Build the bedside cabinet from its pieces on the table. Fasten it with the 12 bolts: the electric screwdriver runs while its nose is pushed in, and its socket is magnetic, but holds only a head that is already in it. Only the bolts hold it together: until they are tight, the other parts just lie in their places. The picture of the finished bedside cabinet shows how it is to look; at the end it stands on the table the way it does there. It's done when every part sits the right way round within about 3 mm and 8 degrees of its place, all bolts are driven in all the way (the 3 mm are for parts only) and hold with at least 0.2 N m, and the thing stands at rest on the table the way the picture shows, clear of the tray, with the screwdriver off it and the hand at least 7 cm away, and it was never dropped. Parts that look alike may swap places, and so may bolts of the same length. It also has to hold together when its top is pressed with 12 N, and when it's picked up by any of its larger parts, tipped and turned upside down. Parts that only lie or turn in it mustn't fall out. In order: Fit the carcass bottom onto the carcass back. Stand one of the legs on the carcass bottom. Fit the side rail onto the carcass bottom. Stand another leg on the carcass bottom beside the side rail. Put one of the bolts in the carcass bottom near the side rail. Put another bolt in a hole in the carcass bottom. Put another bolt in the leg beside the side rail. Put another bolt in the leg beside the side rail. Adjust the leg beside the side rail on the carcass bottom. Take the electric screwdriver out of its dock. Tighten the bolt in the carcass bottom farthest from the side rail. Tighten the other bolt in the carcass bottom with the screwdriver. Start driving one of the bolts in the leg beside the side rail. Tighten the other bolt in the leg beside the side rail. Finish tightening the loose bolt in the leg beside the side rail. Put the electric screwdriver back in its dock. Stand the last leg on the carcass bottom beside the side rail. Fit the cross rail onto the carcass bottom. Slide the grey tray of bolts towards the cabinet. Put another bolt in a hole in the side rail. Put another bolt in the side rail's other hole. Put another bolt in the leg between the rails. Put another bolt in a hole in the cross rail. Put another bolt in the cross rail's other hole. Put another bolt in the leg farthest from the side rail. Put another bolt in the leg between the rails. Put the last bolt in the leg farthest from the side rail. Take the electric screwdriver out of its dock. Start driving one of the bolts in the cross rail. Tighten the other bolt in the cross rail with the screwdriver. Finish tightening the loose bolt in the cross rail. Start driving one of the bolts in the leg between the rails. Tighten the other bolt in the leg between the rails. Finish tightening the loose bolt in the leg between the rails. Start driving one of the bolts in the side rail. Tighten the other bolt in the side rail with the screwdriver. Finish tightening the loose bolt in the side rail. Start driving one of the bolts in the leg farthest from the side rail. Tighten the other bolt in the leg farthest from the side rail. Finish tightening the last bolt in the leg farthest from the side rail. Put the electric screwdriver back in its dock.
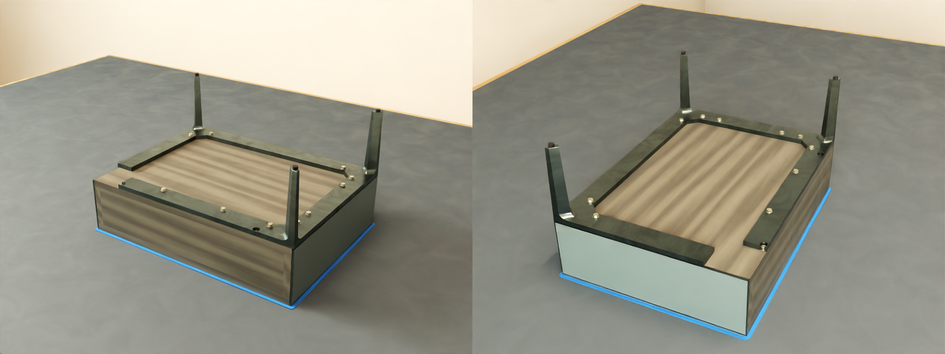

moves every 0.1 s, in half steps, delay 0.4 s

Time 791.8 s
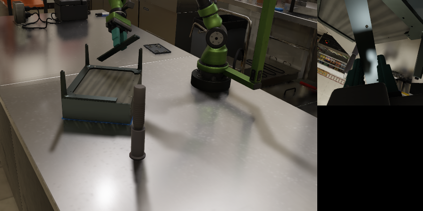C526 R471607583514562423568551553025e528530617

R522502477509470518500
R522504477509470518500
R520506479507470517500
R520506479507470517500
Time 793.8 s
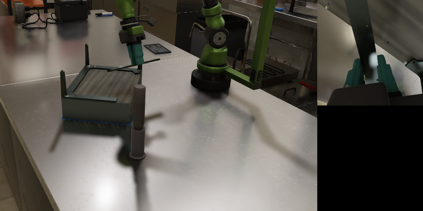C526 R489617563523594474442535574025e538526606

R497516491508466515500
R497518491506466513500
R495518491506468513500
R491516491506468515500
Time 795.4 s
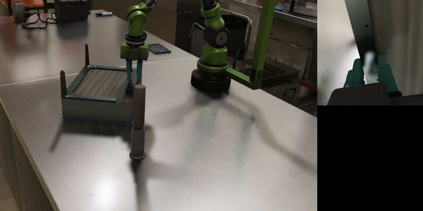C526 R486629557499600500400499508025e535528599

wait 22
R500502500
R500506500
R500510498500500502500
R500510498
R502508500
R502506502
R500506502
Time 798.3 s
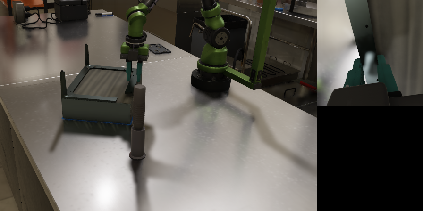C526 R486630557499600500400499508025e535528599

R499506504
hold
hold
hold
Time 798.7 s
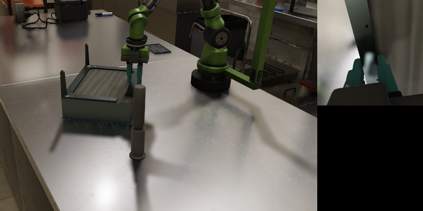C526 R486632557498600499400498508025e535528598

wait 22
R500502500
hold
R500502500
R500502500
hold
hold
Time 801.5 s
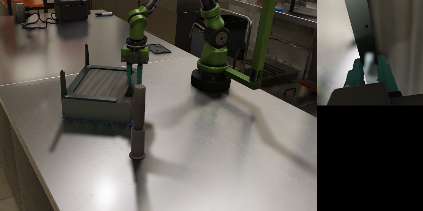C526 R486632558498600499400498508025e534528598

R500502500500500500500
hold
hold
hold
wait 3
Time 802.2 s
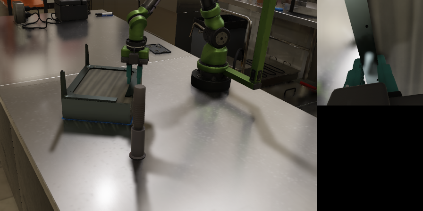C526 R486633558498600500400498508025e534528598

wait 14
R500500502500500500514
R500500502500500500509
hold
hold
hold
R500500498
hold
hold
hold
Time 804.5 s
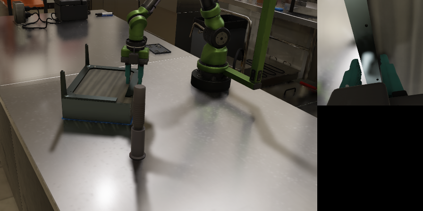C526 R486633558498600500400498508034e534528598

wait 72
R500494500
R502486500
R502474500
R500462500
R495452503500504500500
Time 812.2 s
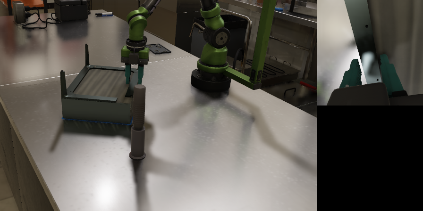C526 R486633558498600500400498508034e534528598

R490450511500508500500
R484458524498516498500
R478470533499522496500
R473482544499528496500
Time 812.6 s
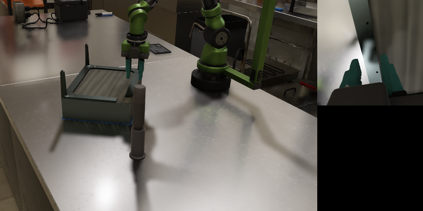C526 R486626558498600500400498508034e537527599

R467492555499534496500
R464502563499536494500
R463512567501536494500
R462518571503536494500
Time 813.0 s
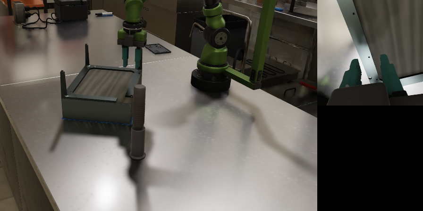C526 R482618563500600499402500521034e540525602

R461522577503536492475
R463528581505534493500
R466532586507534495500
R472534589509534495500
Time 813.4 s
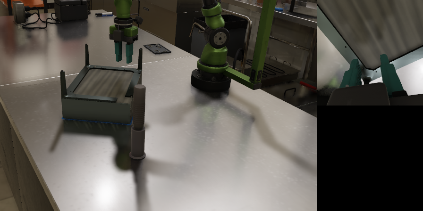C526 R474619577503600498412504546034e537526604

R476536589509534493500
R481534590509534493500
R487534591511534494500
R491532594511534494500
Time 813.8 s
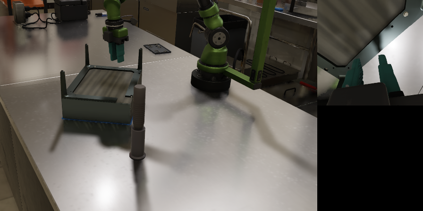C526 R466625595508600501427506568021e529530607

R493532596511532496500
R498530599513532496500
R502530600513534496500
R508526599513534496500
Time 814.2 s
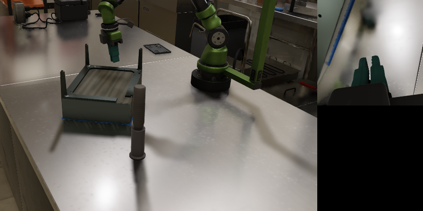C526 R463633614514599505447503585008e521534610

R513522595513534496500
R517520594511534498500
R522518593511534498500
R526516591510534500500
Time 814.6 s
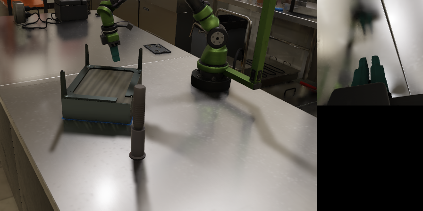C526 R462639636520598509470497595008e515539615

R528514590510534500500
R528510588510534502500
R529506584508534501500
R532504580508536503500
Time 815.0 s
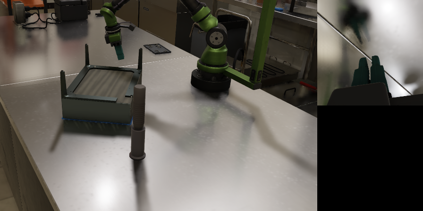C526 R466643656525596511495490599008e510544621

R534508576505536505500
R533508574505536507500
R533506572505536507500
R534504568505534509500e501512529
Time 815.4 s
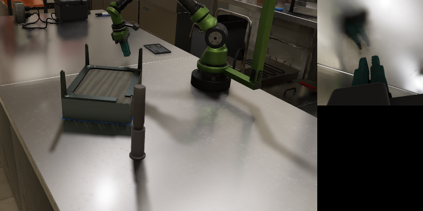C526 R472645674527596511521484596008e509547628

R536502567502534511500e497514520
R535502562502534511500e495516517
R533500558502534512500e495518517
R536500556502534514500e497516518
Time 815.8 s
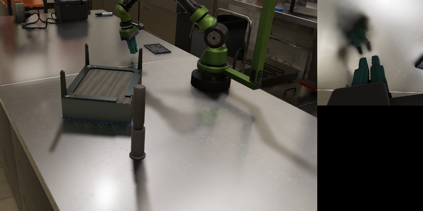C526 R479647690524597507547482587008e509550636

R536496554501534516500e501514520
R534494552499532516500e500514522
R533494550501530516500e500516522
R527496545502526514500e501516520
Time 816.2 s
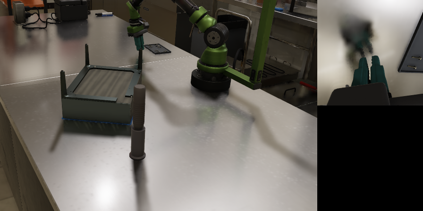C526 R487647704517598503569486571008e509554641

R523496536500522512500e501516518
R516496527501516508500
R510498516501510504500e499508508
R503500509500504502500
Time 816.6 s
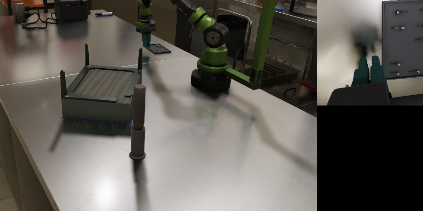C526 R494646715505600500585495553008e509557645

R502500502
hold
hold
hold
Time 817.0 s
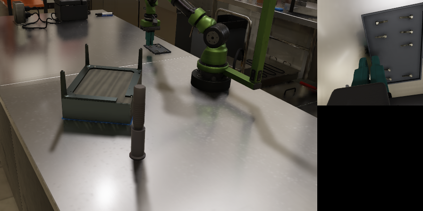C526 R497645720500600500590500544008e509560648

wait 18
R498504500
R498508502e490512496
R498514502
R500520500e486518498
R500522498
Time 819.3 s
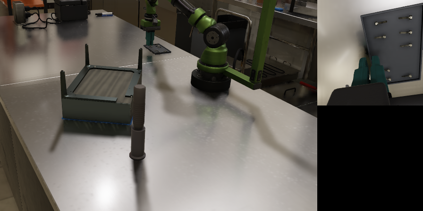C526 R497645720500600500590500544008e509560649

R500518498e486518496
R500514500
R500510500e490514496
hold
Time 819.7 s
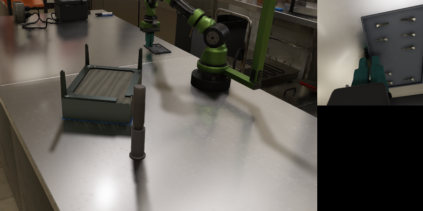C526 R496648720500600500590500544008e507563649

hold
R500500500500500500492
hold
hold
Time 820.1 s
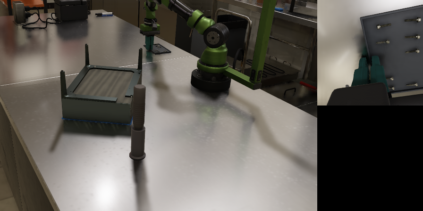C526 R497651720500600500590500544008e505566648

hold
hold
hold
hold
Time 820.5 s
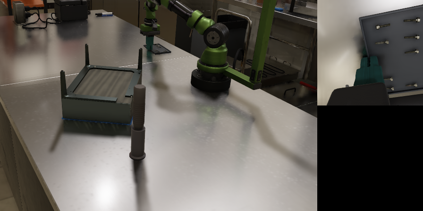C526 R497651720500600500590500544003e504567648

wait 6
R498500500500498500500
R498500498500494500500
R499500496500488500500
R499500492500482500500
R498500489500476500500
R498500486500474502500
R499500484500470502500
R499500482500468500500
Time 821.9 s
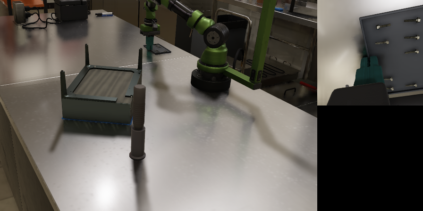C526 R497651720500600500588500547003e504566648

R497498479498468500500
R494500475498468500500
R490500474500470500500e497488481
R489502470498470500500
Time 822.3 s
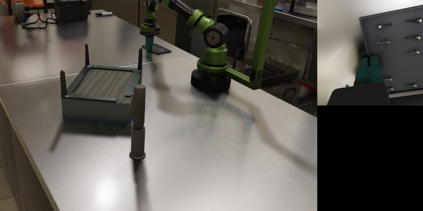C526 R497651717499600500580500560003e505563646

R487502468498470502500
R486502463500470502500
R487502457498472500500
R487502453498474500500
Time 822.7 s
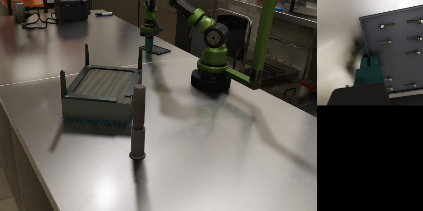C526 R496651713500600501566499575003e505560643

R488502449498476500500
R486500447498482502500
R485500443496486501500
R481500442498492502500
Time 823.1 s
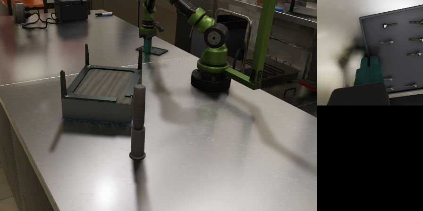C526 R494651707500600501548499588003e506556639

R481502442498496500500
R479502442
R481502440
R482502438e499490457
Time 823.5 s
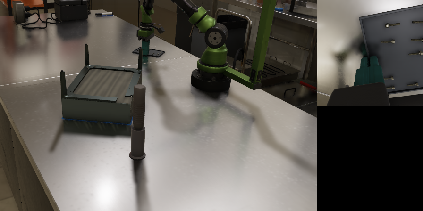C526 R492651697500600501534499594003e507552633

R482502438
R479502440
R478502436
R478502436
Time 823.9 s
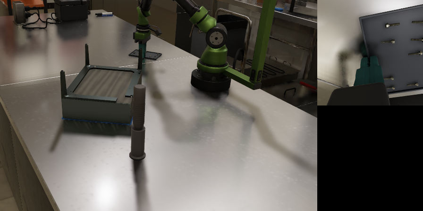C526 R488651685500600501532499595003e507548624

R478500434
R476500435498502502500
R476500437
R478494438
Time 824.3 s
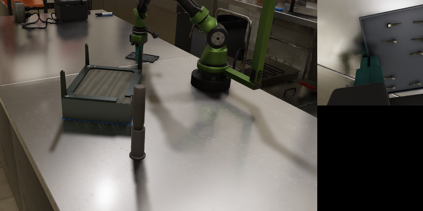C526 R485651674501600501532498595003e507547616

R478494436e506498461
R481496444
R480498450
R481498454
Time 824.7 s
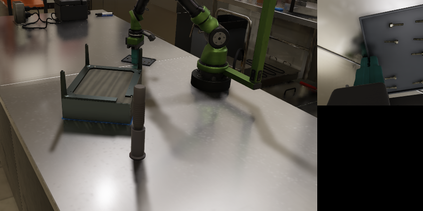C526 R481651662500600502532498595003e509545608

R486496463
R490496472
R493496481
R496496487
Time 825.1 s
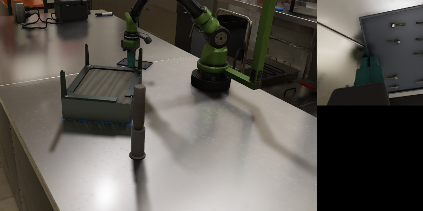C526 R477651650500600500532500595003e510545600

hold
hold
hold
hold
